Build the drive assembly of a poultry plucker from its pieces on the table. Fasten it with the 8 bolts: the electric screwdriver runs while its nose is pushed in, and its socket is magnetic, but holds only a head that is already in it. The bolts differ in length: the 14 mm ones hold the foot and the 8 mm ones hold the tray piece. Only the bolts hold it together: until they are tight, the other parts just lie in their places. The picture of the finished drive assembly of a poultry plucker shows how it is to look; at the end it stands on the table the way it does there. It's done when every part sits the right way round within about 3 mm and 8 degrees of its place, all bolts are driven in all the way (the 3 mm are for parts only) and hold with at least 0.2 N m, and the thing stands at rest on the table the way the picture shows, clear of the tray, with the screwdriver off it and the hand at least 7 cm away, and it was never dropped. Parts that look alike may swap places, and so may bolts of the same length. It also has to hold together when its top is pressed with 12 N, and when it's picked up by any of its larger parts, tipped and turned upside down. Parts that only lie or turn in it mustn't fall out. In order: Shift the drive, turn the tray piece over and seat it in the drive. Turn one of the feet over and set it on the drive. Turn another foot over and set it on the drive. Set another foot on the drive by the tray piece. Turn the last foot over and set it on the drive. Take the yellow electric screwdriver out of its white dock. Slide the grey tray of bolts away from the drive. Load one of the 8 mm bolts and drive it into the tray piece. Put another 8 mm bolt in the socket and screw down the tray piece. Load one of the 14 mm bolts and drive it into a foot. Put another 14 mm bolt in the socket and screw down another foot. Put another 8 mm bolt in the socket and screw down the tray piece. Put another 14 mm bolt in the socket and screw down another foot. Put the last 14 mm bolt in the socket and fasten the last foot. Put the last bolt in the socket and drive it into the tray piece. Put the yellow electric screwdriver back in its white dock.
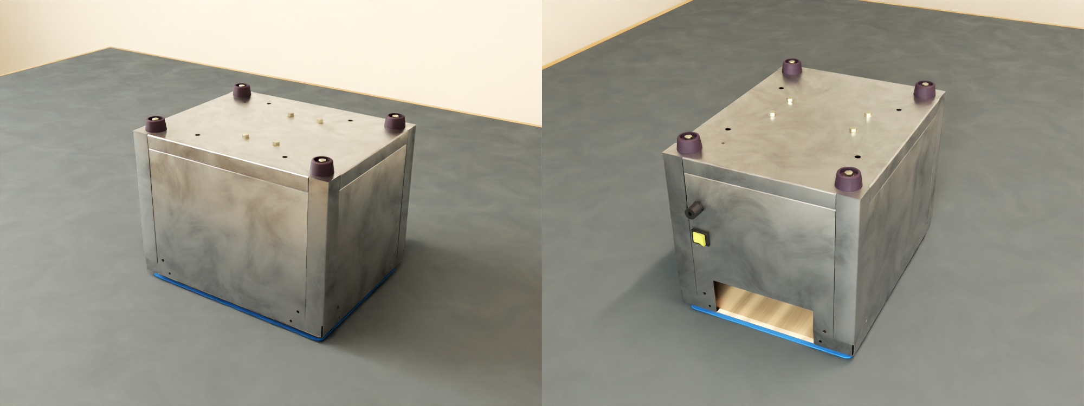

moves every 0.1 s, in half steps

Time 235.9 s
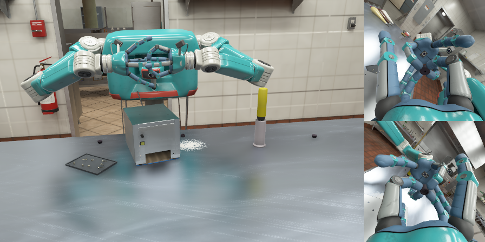C520 R475538493599501514514500401014t500486611i577500621m500513611r423500621e364562520 L472538492401500486500400500014t500514611i581500620m500487611r423500621e579558544

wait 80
Lt500499499i502500499m500502499
Lt500501500i501500500m500499500
Lt500502500m500498500
Lt500503500m500497500
Lt500504500m500496500
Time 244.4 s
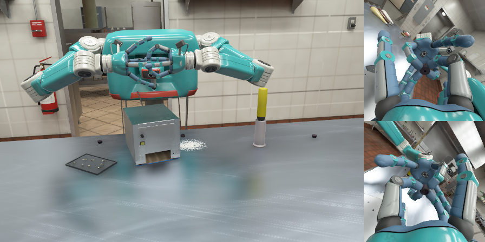C520 R475538493599501514514500401014t500486611i577500621m500513611r423500621e364562520 L472538492401500486500400500018t500516611i582500620m500485611r423500621e579558544

Lt500505500i505500497m500494500r493500496
Lt500503500i509500494r487500493
Li510500492m500497500r488500493
Li508500494r490500494
Li506500495r492500494
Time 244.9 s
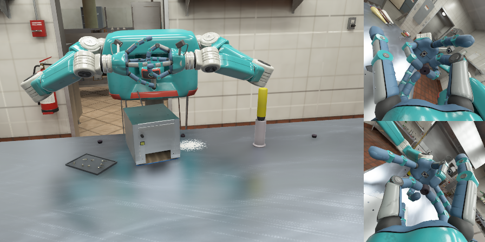C520 R475538493599501514514500401014t500486611i577500621m500513611r423500621e364562520 L472538492401500486500400500028t500521611i590500614m500480611r409500613e579558544

L501496503i506500495r494500495
L502496504i503500497r496500497
R496498502 L513496506i503500497
R490498501 L525496508i503500497r497500498
R480500502494500506500 L549496511504500498500i503500497
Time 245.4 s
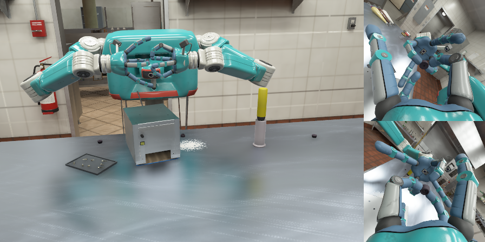C520 R474538493599501514514500401014t500486611i577500621m500513611r423500621e363562520 L476537493401500486500400499028t500521611i593500612m500480611r404500609e581558546

R469508505484498514500 L571498515506500494500
R464520513467494527500e464452506 L587502518512500491500
R462532524451488542500 L593504520523498486500
R463540529440482552500 L601504522528498482500i506500495
R465548530434476558500 L606504525531496479500
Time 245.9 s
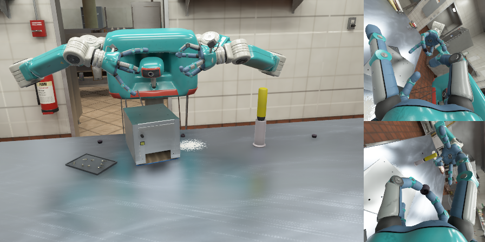C520 R464548498590541516530468410014t500486611i577500621m500513611r423500621e355549521 L502539498402515486488403481028t500521611i594500611m500480611r405500609e595551559

R465550530435468561500 L608502524532494478500i503500497
R467552531441462562500m500494496 L605500524532494478500i502500498
R470554531447454564500 L604502521532492478500
R473554528451448564500 L606506518531492479500i502500498e526444549
R474554527459444564500e560452471 L607506516530490478500i503500497
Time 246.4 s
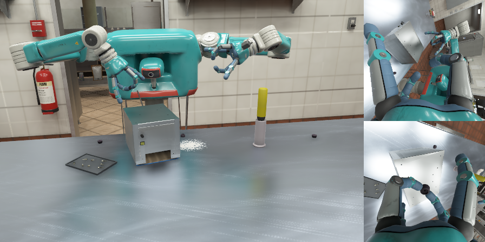C520 R455565505544589509582465455013t500486611i577500621m500512610r423500621e361533516 L531542503409539486472417452028t500521611i594500610m500480611r405500609e607536575

R473554525468442565500m500495497 L604504517531488477500
R476552523476448558500 L602500520531486477500
R483554520482458548500 L602502520530486478500i502500498
R490548513490474531500 L601500519528484477500
R494538506496488514500 L601502522526484476500
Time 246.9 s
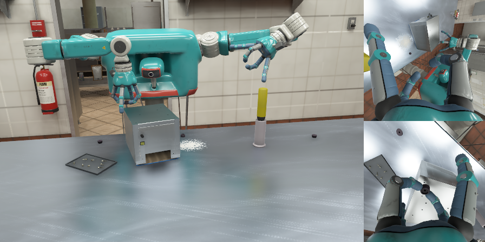C520 R449580509500600502600500493013t500486611i577500621m500512610r423500621e376528510 L560544508421560488465440428028t500521611i594500611m500480611r405500609e609525584

R496524502500496504500 L600504524526482476500
R499510502499498502500 L600508521526480476500
R502502501 L594522522525480475500i502500498
L584538523524480477500
L574556522522478476500
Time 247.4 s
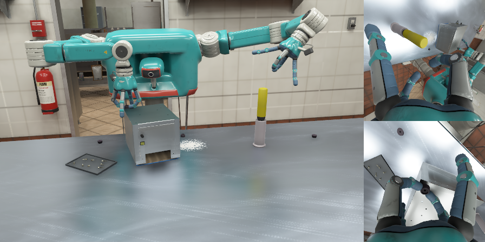C520 R449583509499600501600501495013t500486611i577500621m500512610r423500621e377530509 L583550513437577491469464412028t500521611i593500611m500480611r405500609e610521589

L567572517522476476500i502500498
L565582516520476475500
L565582516517474475500
L564580514516474474500i502500498
L564580511516474474500
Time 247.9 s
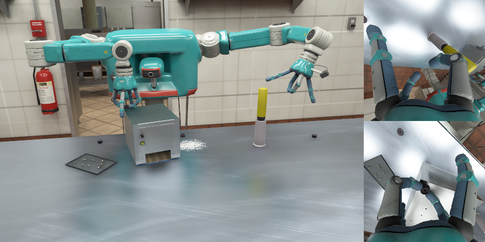C520 R449583509499600501600501495013t500486611i577500621m500512610r423500621e377530509 L604574517460591494488488401028t500521611i592500613m500480611r405500609e611523592

L561580507515472476500i504500496
L562580510513472475500
L564580511511472474500
L564580514511472474500
L563580513508472475500
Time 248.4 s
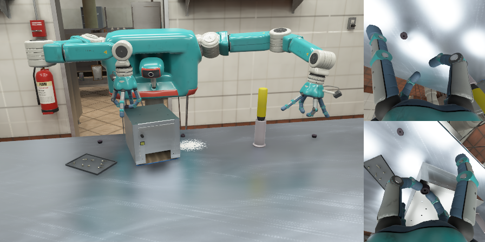C520 R449583509499600501600501495013t500486611i577500621m500512610r423500621e377530509 L620595519481598497511499401028t500521611i592500612m500480611r405500609e611529589

L561578511507472474500
L553574509505476477500
L542570507503480483500e495526481
L526558507502488489500
L511542505501496494500
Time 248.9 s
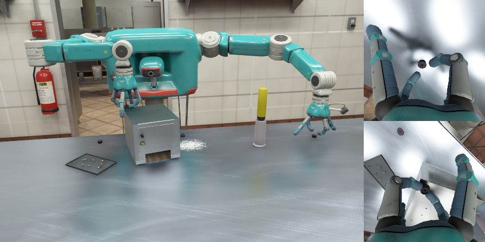C520 R449582509499600501600501495013t500486611i577500621m500512610r423500621e377529509 L633615521499600499530500405028t500521611i592500612m500480611r405500609e610537585

L502528504
L499514502
hold
hold
L499496502
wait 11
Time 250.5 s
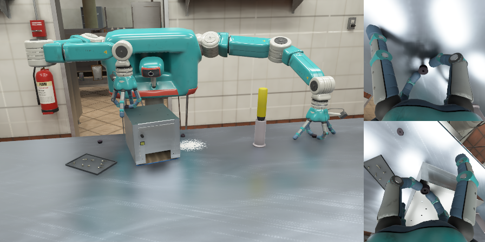C520 R449583509499600501600501495013t500486611i577500621m500512610r423500621e377529509 L634620522500600500531500405028t500521611i592500612m500480611r405500609e610539584

hold
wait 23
Rm500495498
hold
hold
Rt500504498m500494497
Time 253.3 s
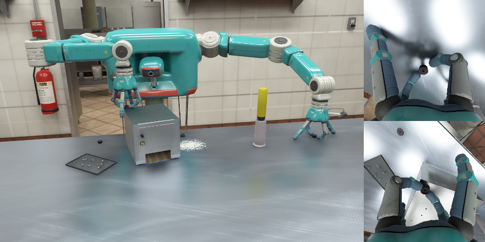C520 R449583509499600501600501495013t500486611i577500621m500513611r423500621e377529509 L634620522500600500531500405028t500521611i592500612m500480611r405500609e610539584

hold
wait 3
Rm500494496
hold
hold
hold
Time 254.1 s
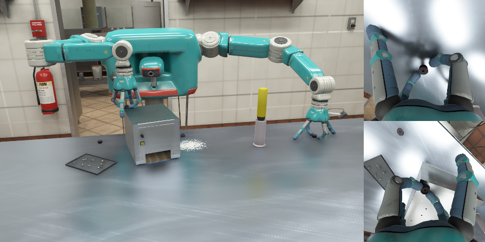C520 R449583509499600501600501495013t500486611i577500621m500512611r423500621e377529509 L634620522500600500531500405028t500521611i592500612m500480611r405500609e610539584

hold
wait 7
R501498503501500503500 L499498502
R501498503505500508500 L497500505t500499500m500501500r499500499
R502498501505500508500 L499500506t500495500m500505500
R500500500 L500498504
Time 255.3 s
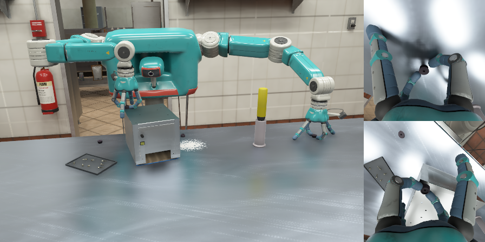C520 R449583509495600504600505495013t500486611i577500621m500512611r423500621e379529509 L633621522500600500530500405023t500518611i592500612m500482611r405500610e610539585

Lt500496500m500505500
Lt500496500m500505500
Lt500496500
Lt500499499m500503498
L501490503t500498498i501500499m500506496r501500501
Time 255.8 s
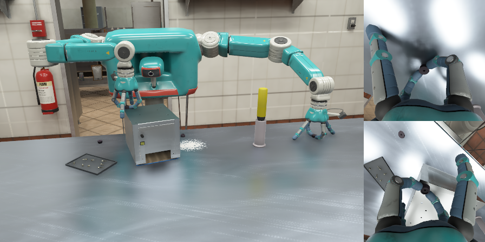C520 R449583509495600503600505495013t500486611i577500621m500512611r423500621e379529509 L633621522500600500530500405015t500515611i592500612m500486611r405500610e610539585

L501482503t500498497i498500501r504500503
L499474502t500496498i497500503m500506497r506500505
L500470500i497500502r506500505
L500474500i498500501r505500504
Li498500501
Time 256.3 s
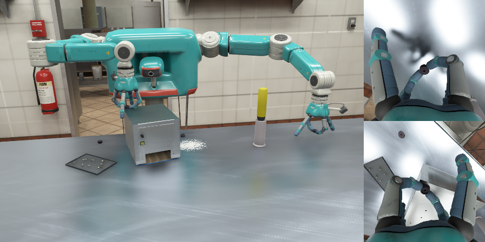C520 R449583509495600503600505495013t500486611i577500621m500512611r423500621e379529509 L633615522500600500531500405014t500514611i587500616m500487611r412500616e610536586

L499494502i495500503
Li494500503
Li495500503r501500501
Li495500503
Li496500502
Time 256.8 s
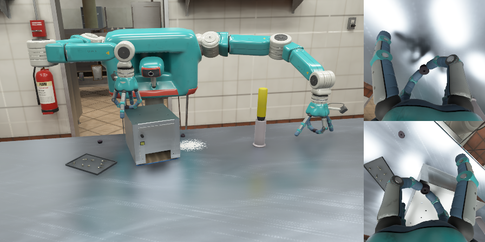C520 R449583509495600503600505495013t500486611i577500621m500512611r423500621e379529509 L633615522500600500531500405014t500514611i580500620m500487611r414500617e610536586

hold
hold
hold
hold
Rm500495498
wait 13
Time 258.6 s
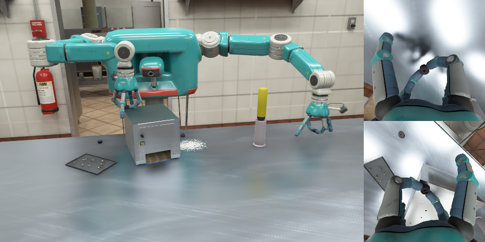C520 R449583509495600503600505495013t500486611i577500621m500512611r423500621e379529509 L633615522500600500531500405014t500514611i578500621m500487611r414500617e610536586

Lt500497497
hold
hold
Lt500497498
hold
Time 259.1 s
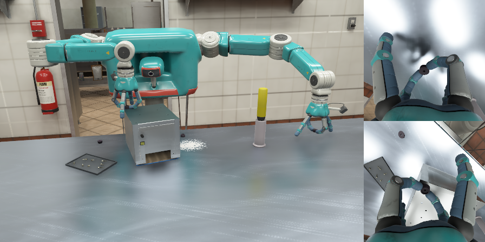C520 R449583509495600503600505495013t500486611i577500621m500512611r423500621e379529509 L633615522500600500531500405014t500514610i578500621m500487611r414500617e610536586

Lt500497499
hold
hold
hold
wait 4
Rt500504497
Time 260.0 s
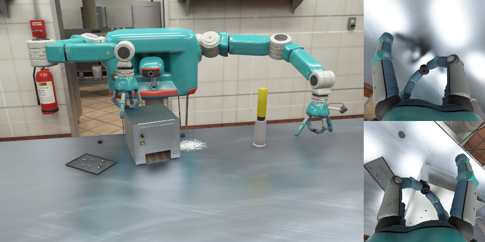C520 R449583509495600503600505495013t500486611i577500621m500512611r423500621e379529509 L633615522500600500531500405014t500514611i578500621m500487611r414500617e610536586

hold
hold
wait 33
Rt500503498m500496498
Rt500501499m500498499 L489486498498502503500
Rt500499500m500501500 L479472496498508508500
